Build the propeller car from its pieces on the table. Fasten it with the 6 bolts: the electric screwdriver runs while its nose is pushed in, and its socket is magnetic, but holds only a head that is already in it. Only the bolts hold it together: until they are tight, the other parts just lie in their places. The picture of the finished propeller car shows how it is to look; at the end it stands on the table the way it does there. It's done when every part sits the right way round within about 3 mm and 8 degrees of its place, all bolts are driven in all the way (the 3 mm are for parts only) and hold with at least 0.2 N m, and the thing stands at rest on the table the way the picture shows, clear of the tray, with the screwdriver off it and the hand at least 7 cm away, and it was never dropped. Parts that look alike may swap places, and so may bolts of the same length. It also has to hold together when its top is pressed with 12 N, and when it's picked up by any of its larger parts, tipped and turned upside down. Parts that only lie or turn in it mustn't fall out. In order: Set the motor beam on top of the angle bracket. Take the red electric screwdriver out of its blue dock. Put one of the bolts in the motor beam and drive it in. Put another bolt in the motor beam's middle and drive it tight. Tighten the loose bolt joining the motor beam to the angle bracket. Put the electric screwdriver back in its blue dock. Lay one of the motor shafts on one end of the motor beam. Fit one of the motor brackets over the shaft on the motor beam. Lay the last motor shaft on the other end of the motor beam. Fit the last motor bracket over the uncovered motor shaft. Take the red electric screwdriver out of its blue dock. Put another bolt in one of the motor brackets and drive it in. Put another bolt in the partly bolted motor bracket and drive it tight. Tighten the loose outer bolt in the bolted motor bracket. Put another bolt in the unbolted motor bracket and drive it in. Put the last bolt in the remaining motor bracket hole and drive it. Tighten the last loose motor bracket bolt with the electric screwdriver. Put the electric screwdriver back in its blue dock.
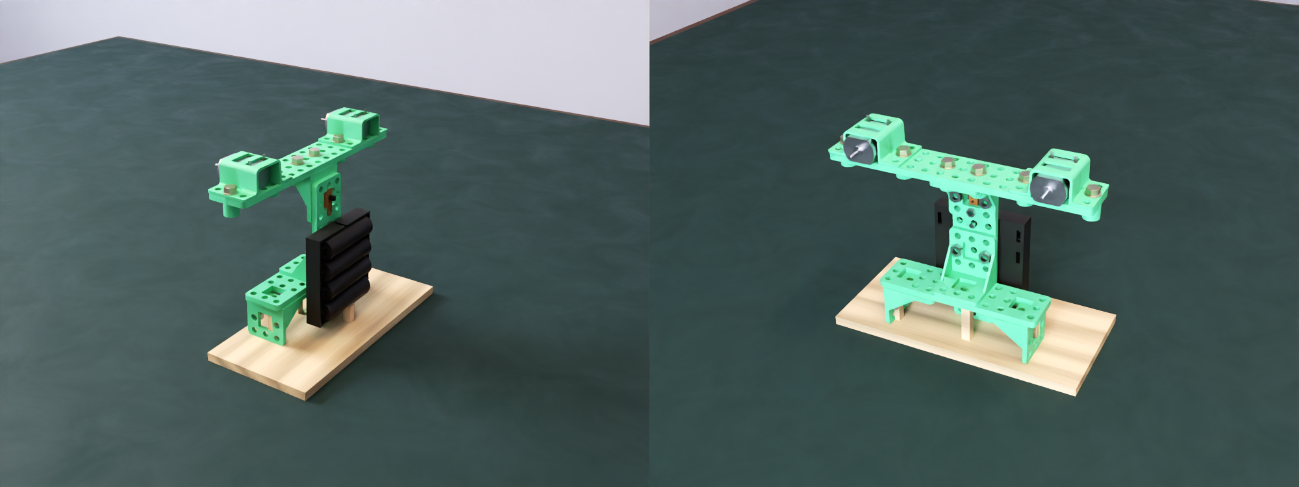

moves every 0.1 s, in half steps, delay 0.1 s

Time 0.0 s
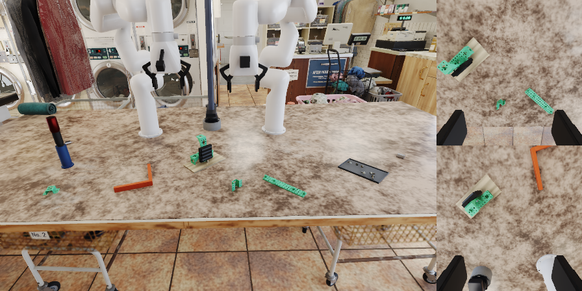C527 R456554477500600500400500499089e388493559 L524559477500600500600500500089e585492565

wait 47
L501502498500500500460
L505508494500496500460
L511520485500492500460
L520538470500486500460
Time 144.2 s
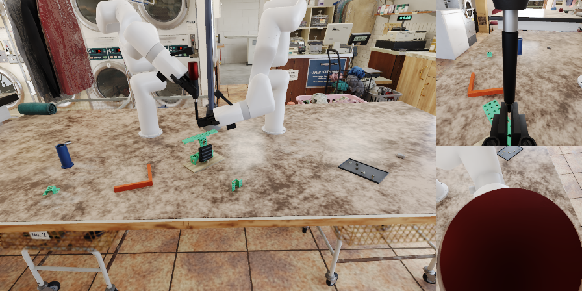C527 R478555475570571490486499401030e387496574 L483588475403522488487499599003e566491543

R502510501 L508500502
R504516502 L522502501501500498500
R500522500 L546510501504500495500
R500528500 L563512498509500491500
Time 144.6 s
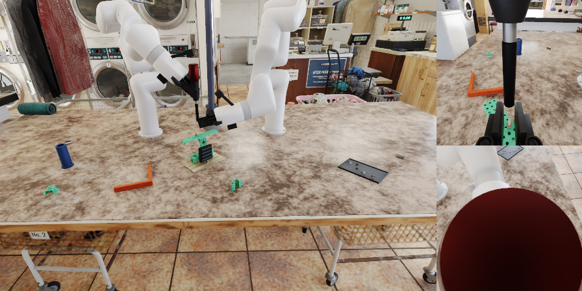C527 R478558475570571490486500401030e388496573 L486588475403522488488499599012e567491545

R501532498 L581518491517498482500
R501532498 L593520483521498474505
R498530499 L604522479525498470500
R500526500 L610522480527498466500
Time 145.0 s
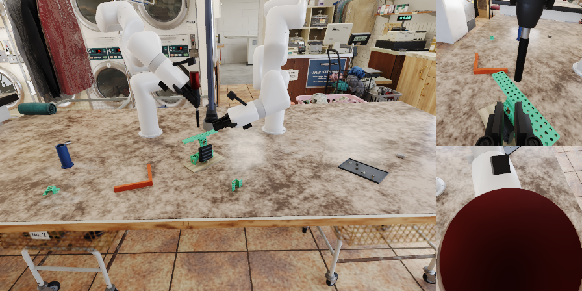C527 R478565475570571490486500401030e389495570 L503592473407537490485489598012e568491550

R500518500 L611522483526496463500
R500508500 L608526486525496465497
L607526483525494465500
L609526482526494463500
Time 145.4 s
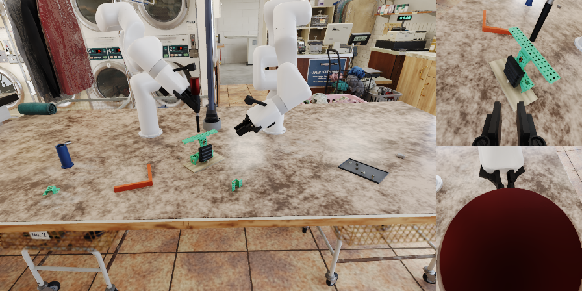C527 R478568475570571490486500401030e389494569 L523596470418557495479478595017e569491552

R498498499 L606526485525494465500
L609526484523492464500
L609524484524492462500
L605520482521492463500
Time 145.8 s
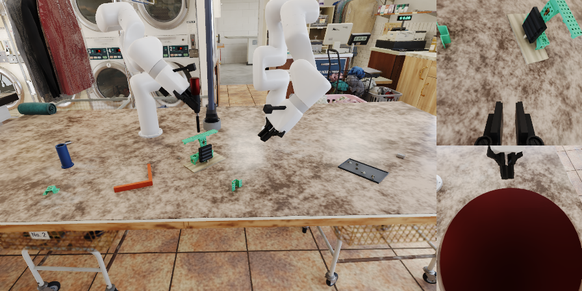C527 R478568475570571490486500401030e389494569 L549602466437577504465467588014e571491547

L609524482522490462500
L611524483520488461500
L611522483518488460500
L611520483518488460500
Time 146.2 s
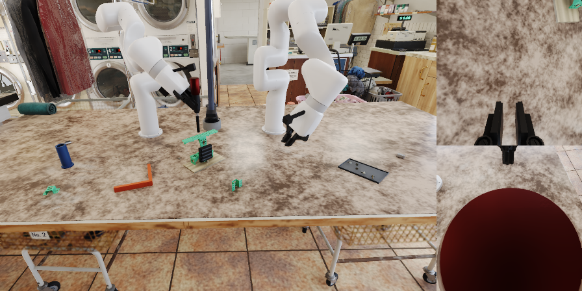C527 R478568475570571490486500401030e389494569 L569606463455589511452465581014e574491542

L609520482517488462500
L608522479516488461500
L608522481514488460500
L605524482514490460500
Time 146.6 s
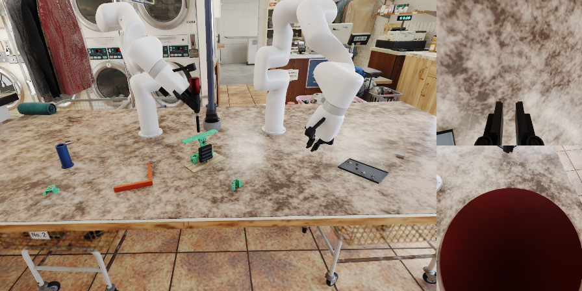C527 R478568475570571490486500401030e389494569 L595610459482596521434472570014e579494532

L608522481512488459500
L601522480512488459500
L601522480509488460500
L590526486510492465500
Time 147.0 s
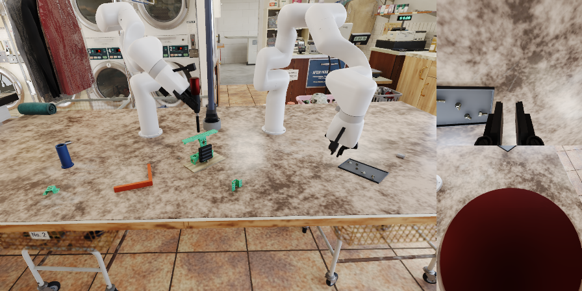C527 R478568475570571490486500401030e389494569 L615614456504596528424485563014e582498524

L578528487507492470500
L553530489504494478500
L532530493502498486500
L518526495502500492500
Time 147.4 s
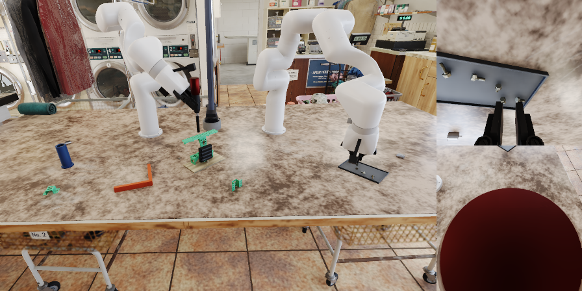C527 R478568475570571490486500401030e389494569 L632620454522591534418499557014e585504514

L505520498
L503510499
hold
L499502502
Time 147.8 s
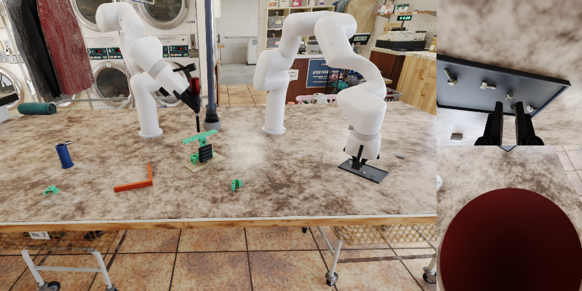C527 R478568475570571490486500401030e389494569 L633624453524591535418500557014e586505512

hold
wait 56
R500500500
hold
R497502501
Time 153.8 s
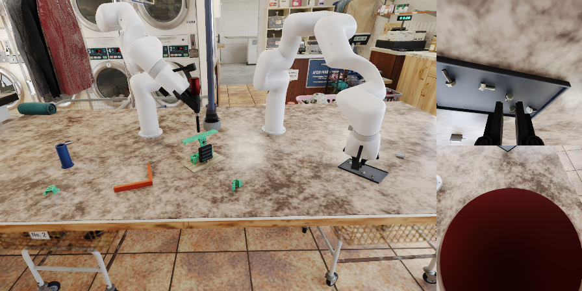C527 R478568475570571490486500401030e389494569 L633624453524591535418500557014e586505512

R497504501
hold
R500502500
R500504500
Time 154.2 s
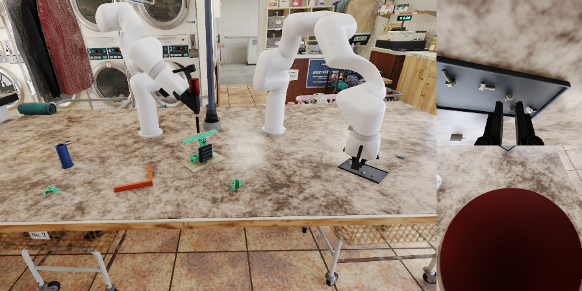C527 R478569475570571490486500401030e389494569 L633624453524591535418500557014e586505512

R500506500
R500504500
R500502500
R500502500
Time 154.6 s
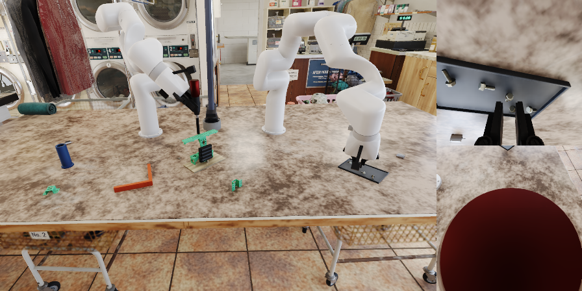C527 R478570475570571490486500401030e389494569 L633624453524591535418500557014e586505512

R500502500
R500504500
hold
R500502500
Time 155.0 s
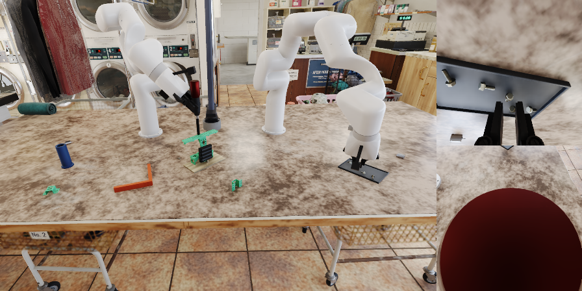C527 R478571475570571490486500401030e390494568 L633624453524591535418500557014e586505512

R500502500
R500504500
R500504500
hold
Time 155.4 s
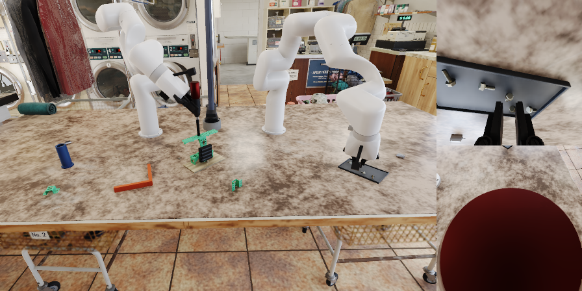C527 R478572475570571490486500401030e390494568 L633624453524591535418500557014e586505512

R500502500
R500502500
hold
R499502502
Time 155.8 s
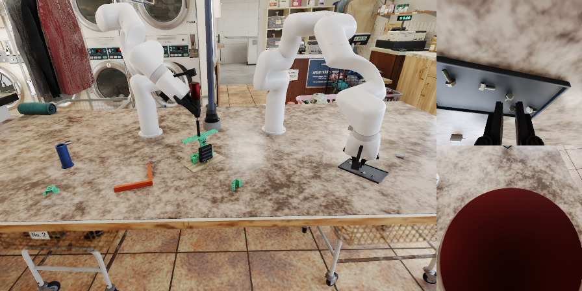C527 R478573475570571490486499401030e390494567 L633624453524591535418500557014e586505512

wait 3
R500502500
Re545496523
hold
hold
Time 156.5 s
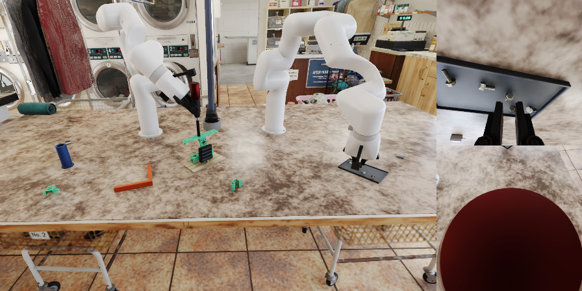C527 R478573475570570490486499401030e395493570 L633624453524591535418500557014e586505512

hold
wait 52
L500502500
L500506500
L497512501
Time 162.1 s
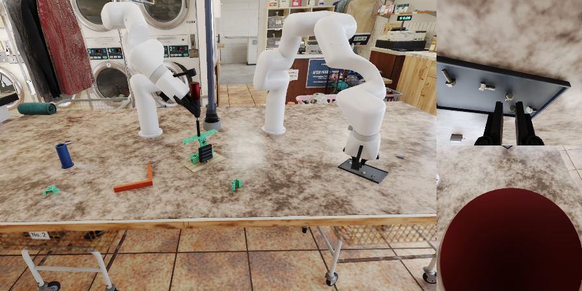C527 R478573475570570490486500401030e395493570 L633624453524591535418500557014e586505512

L497514501
L500510500
hold
hold
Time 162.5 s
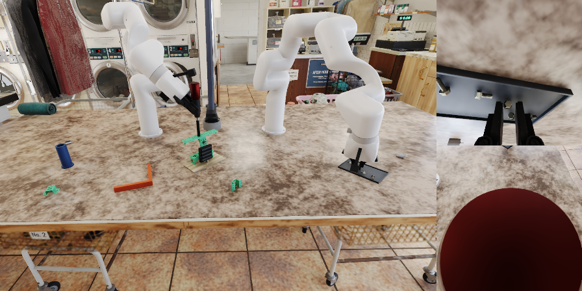C527 R478573475570570490486500401030e395493570 L633626454524591535418500557014e586506511

L500500500500500500493
hold
hold
hold
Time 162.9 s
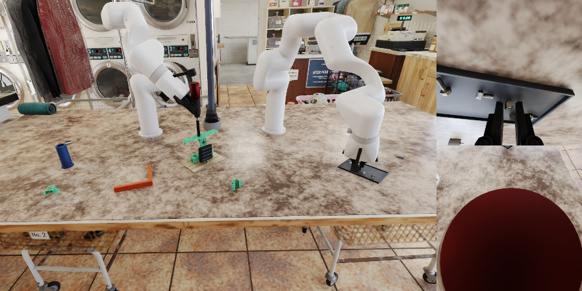C527 R478573475570570490486500401030e395493570 L633626454524591535418500557010e586506511

hold
hold
hold
L506498496
L512498492
